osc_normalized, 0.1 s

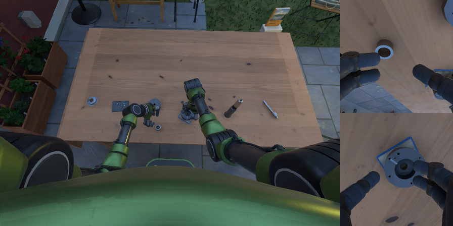R 453 -105 105, 1 15 -99, 82 57 9, 44, tips 0 -31 146, 12 30 146, -12 30 146. L 415 104 81, -10 -25 -96, 85 -52 5, 39, tips 0 29 129, 12 -27 130, -12 -27 131. Base. Camera 89 2 1045, 36 1 -93, 3 -100 0

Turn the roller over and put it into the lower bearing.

[0.000, 0.000, 0.000, 0.000, 0.000, 0.000, 0.29, 0.000, 0.000, 0.000, 0.000, 0.000, 0.000, 0.000, 0.000, 0.000, -0.039, -0.024, -0.022, 0.067, -0.031, -0.058, 0.34, 0.000, 0.000, 0.000, 0.000, 0.000, 0.000, 0.000, 0.000, 0.000, 0.000, 0.000, 0.000]
